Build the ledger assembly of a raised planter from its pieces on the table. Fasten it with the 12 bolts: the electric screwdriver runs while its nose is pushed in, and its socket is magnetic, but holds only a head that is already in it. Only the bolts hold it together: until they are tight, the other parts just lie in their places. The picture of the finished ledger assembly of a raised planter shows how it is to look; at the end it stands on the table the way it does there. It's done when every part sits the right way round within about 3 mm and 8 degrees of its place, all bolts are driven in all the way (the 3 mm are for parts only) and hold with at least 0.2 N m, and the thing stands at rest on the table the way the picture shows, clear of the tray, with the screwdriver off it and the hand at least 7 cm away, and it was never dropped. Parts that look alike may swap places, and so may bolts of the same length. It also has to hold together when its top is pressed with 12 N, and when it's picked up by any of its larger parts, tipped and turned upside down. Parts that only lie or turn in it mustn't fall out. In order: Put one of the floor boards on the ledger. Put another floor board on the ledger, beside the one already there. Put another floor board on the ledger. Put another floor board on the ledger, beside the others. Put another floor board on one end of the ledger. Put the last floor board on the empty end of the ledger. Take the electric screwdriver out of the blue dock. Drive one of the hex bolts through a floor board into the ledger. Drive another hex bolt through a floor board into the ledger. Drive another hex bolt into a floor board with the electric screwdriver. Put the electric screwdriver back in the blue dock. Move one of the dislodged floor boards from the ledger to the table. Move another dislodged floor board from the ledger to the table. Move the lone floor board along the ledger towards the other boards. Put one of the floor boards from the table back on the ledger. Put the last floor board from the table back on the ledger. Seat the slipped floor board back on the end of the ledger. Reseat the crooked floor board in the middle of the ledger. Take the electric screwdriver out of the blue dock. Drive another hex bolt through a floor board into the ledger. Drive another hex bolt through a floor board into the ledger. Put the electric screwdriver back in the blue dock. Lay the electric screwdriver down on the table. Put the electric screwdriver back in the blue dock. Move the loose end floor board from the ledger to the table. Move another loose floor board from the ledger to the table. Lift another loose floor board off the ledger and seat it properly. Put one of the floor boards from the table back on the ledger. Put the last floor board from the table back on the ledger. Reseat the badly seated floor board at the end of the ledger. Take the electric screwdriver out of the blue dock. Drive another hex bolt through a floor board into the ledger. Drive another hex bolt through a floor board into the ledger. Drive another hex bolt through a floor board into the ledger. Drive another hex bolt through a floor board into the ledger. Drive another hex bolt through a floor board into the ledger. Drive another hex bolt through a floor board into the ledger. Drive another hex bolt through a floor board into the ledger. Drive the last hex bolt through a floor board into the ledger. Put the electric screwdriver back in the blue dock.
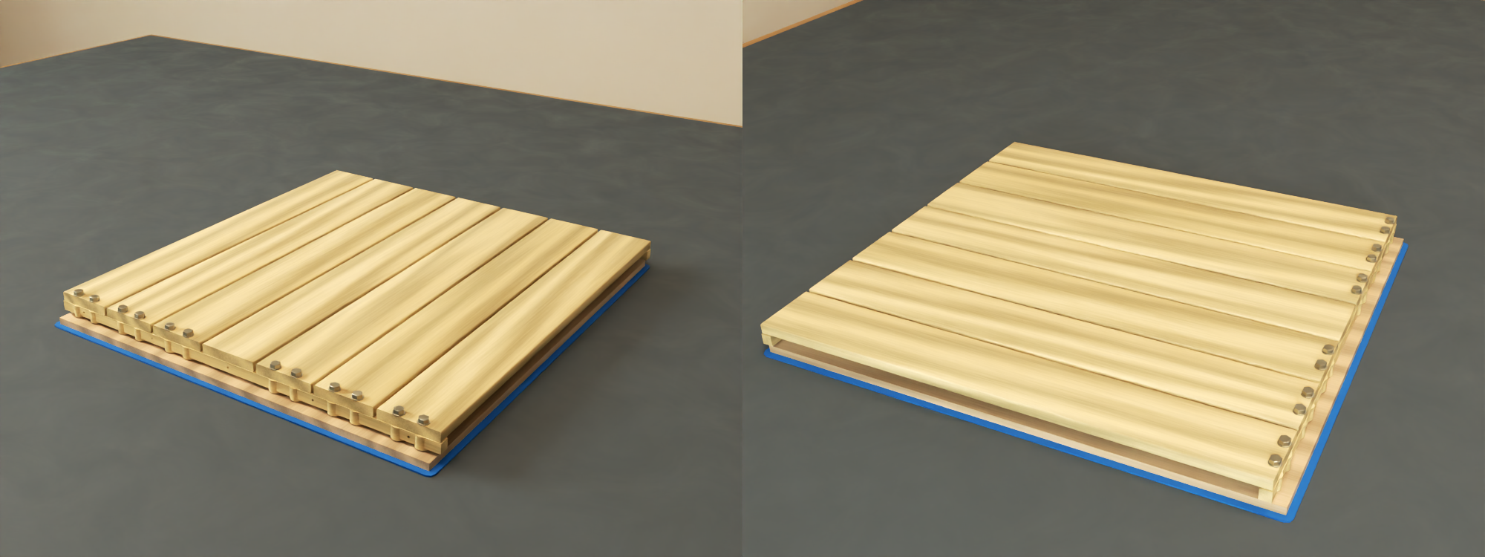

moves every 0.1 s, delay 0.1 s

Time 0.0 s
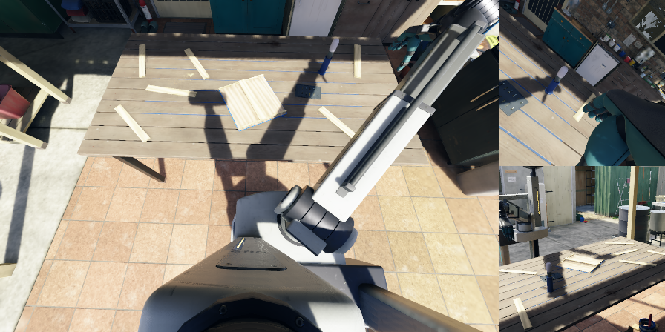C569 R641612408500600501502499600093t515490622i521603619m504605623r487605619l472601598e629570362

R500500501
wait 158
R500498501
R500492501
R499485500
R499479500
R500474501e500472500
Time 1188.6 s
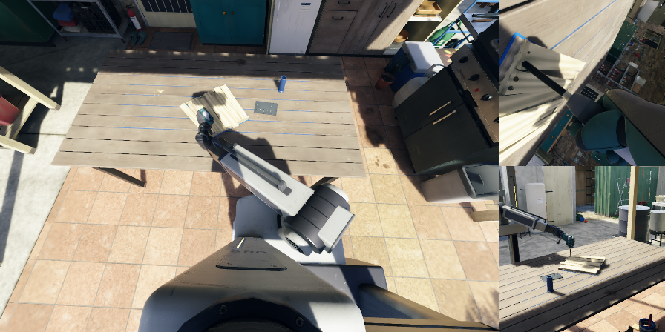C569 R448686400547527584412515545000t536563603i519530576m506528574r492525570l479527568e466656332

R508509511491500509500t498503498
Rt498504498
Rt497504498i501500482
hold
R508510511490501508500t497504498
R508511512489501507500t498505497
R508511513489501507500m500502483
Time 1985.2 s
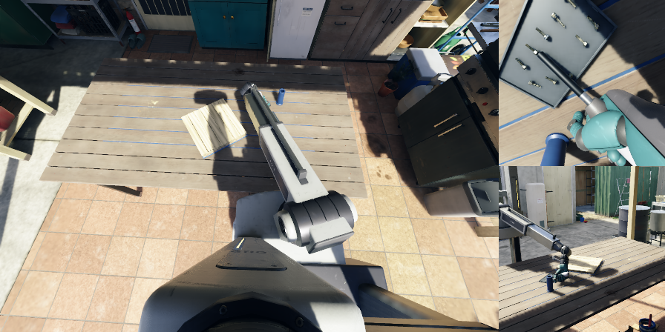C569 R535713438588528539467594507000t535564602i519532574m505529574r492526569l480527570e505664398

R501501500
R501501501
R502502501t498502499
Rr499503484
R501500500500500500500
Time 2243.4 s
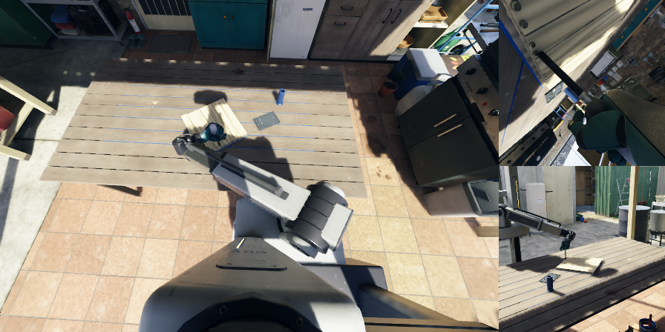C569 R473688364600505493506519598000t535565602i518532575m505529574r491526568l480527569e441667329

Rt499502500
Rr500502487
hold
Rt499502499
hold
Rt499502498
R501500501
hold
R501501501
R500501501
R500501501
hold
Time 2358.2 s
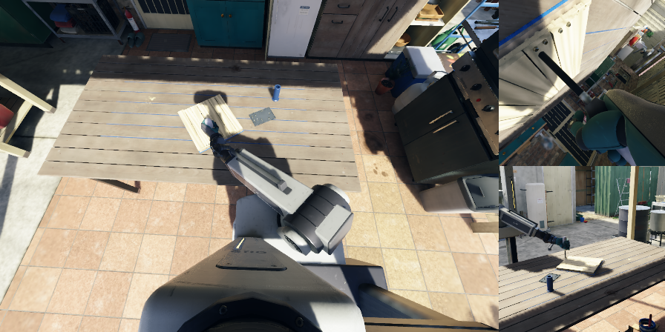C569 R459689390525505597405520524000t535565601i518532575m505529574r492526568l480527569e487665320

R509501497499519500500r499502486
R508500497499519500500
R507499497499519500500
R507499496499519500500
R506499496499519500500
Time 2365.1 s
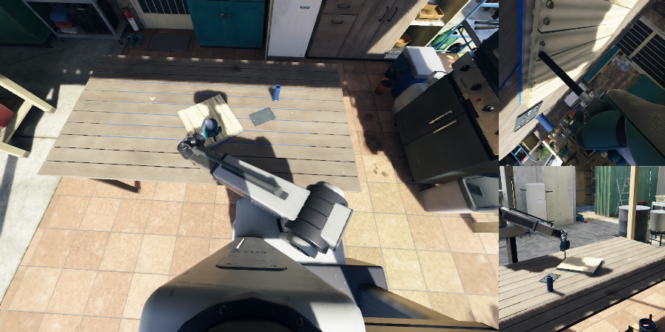C569 R470690380593506537462520590000t535566602i518532575m505529574r492526568l480527569e453668325

R500500503500496500500t499501498l503500483
R500500502500496500500
R500500501500496500500
hold
R502500501500501500500
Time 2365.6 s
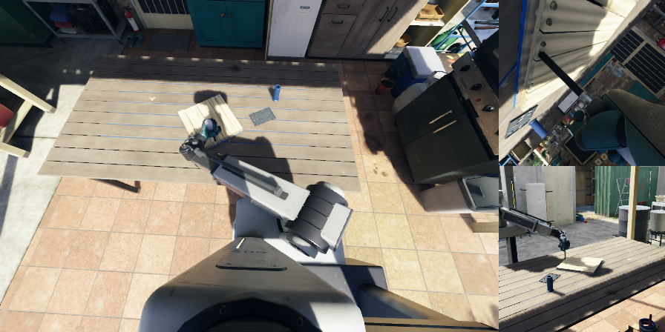C569 R469690381590506543457520588000t535565601i518532575m505529574r492526568l480527569e455667324

R502500500500503500500t499501500l502500483
R502500500500504500500
R502500500500504500500
R501500500499504500500t499502500
R501500500
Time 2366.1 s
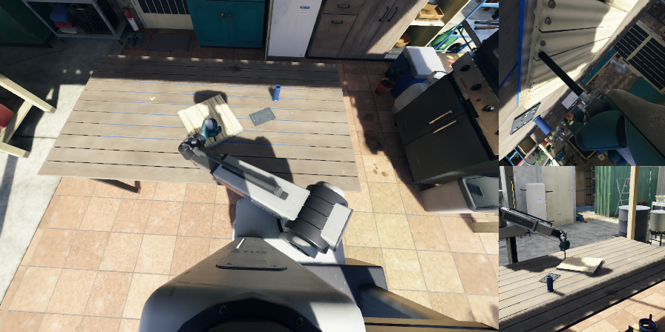C569 R470690380593506536463521591000t536565602i518532575m505529574r492526568l480527569e453667325

R501500500
hold
hold
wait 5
Rt498502499
hold
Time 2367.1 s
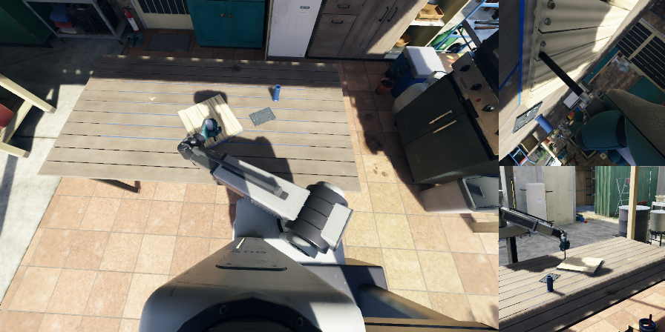C569 R470690380593506536463521591000t536565602i518532575m505529574r492526568l480527569e453667325

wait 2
R501500502
hold
R500500501500502500500
R500500499500504500500
R501500498500505500500
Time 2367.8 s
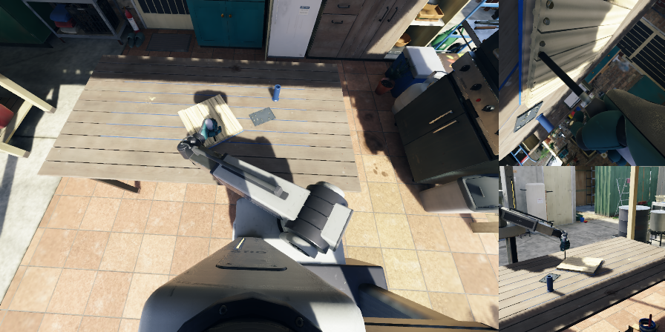C569 R470690380594506533467521592000t535565602i518532575m505529574r492526568l480527569e452668326

R502500498500504500500
hold
hold
R501500502500498500500
R501500504500496500500
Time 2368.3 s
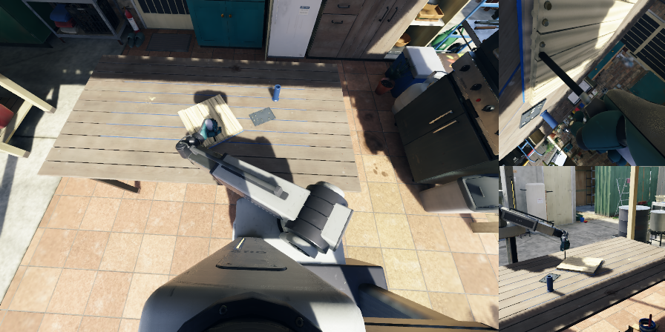C569 R470690379595507531468521593000t535565602i518532575m505529574r492526568l480527569e451668326

R501500504500496500500t499502498
R500500503500495500500
R500500503500495500500
R499500502500495500500
R500500502500495500500
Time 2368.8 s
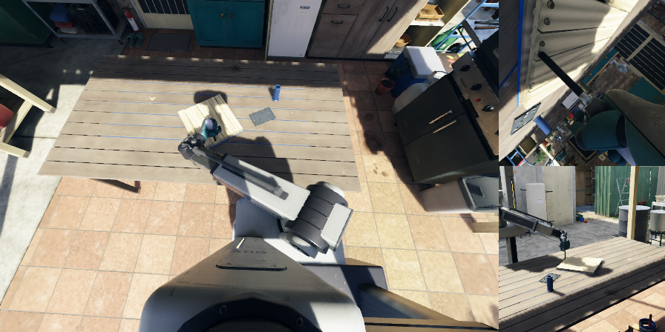C569 R469690381592506539460521589000t535566601i518532575m505529574r492526568l480527569e454667325

R500500502500496500500
R501500501t499501500
R502500500
R503501500500502500500l503500483
R502501500500504500500
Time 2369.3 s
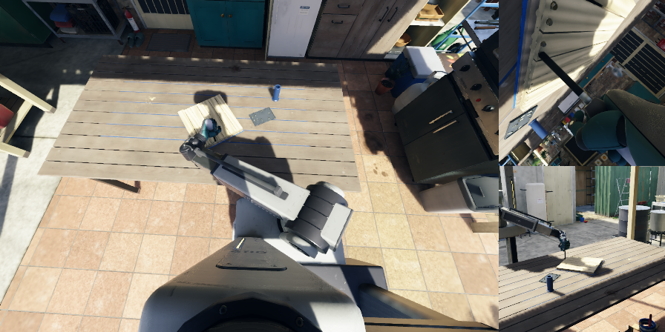C569 R470690381591506541459520589000t535565602i518532575m505529574r492526568l480527569e455667324

R502500500500505500500
R501500500500504500500
hold
R501500500500501500500l502500483
R501500500
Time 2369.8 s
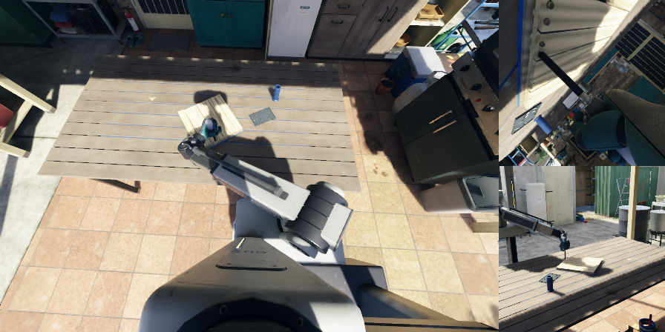C569 R470690380593507536463521591000t535565602i518532575m505529574r492526568l480527569e453667325

hold
Rr500502486
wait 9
R500499501
hold
hold
hold
hold
Rt499502499
hold
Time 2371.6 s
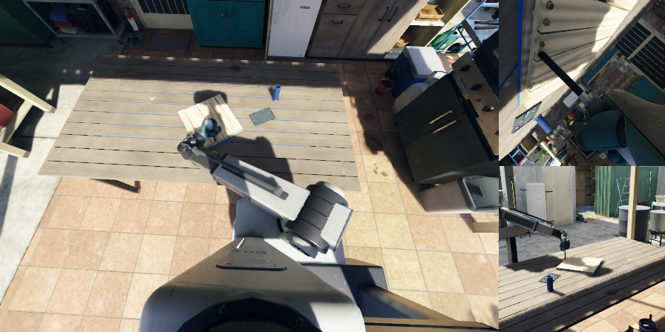C569 R470690380593506536463520591000t535565602i518532575m505529574r492526568l480527569e453668325

R502500502
R502500501500501500500l503500483
R501501500500503500500
R500501499500504501500
R501500498499505501500
R501500498499504501500l502500483
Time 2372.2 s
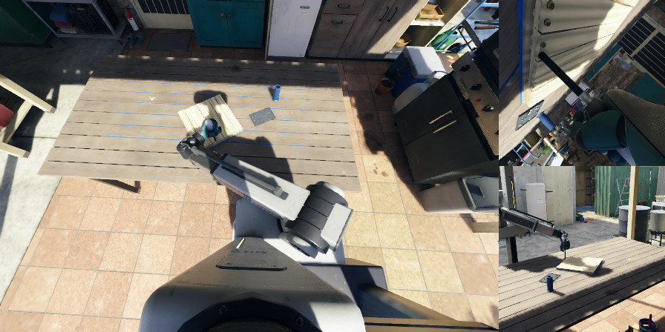C569 R470691379595506530469521593000t535565602i518532575m505529574r492526568l481527569e451668326

R501500499
R501501501500499501500
R501501503500497501500t499501500
R501501504499496501500t499500500
R500501504499495500500
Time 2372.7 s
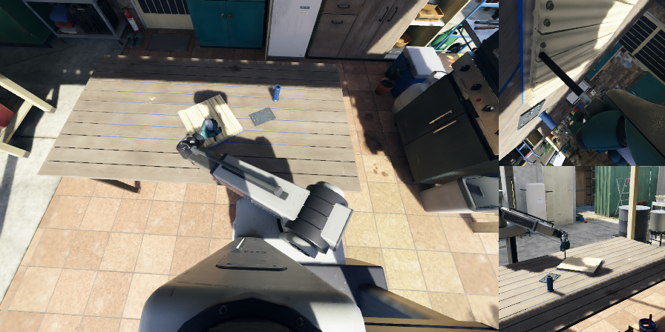C569 R470691380594507534465521592000t535565602i518532575m505529574r492526568l480527569e452668326

R499500503500495500500t498501500
R499500502500495500500
R499500502500495500500
R499501502500495500500t498502499
R500500501
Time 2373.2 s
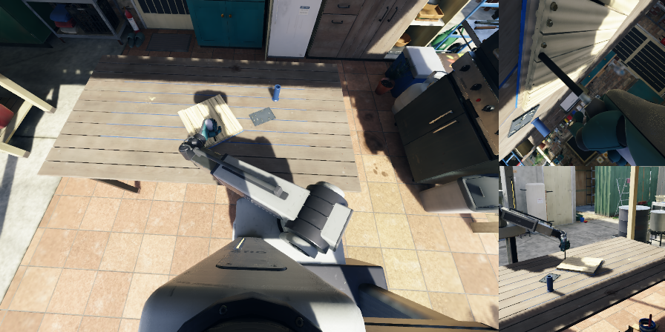C569 R469691381591506542458521588000t535565602i518532575m505529574r492526568l480527569e454668324

R501500500l502500483
R502500500
R502500500500502501500t498502499
R502500500500504501500t499502499
R501500500500505500500t499501499
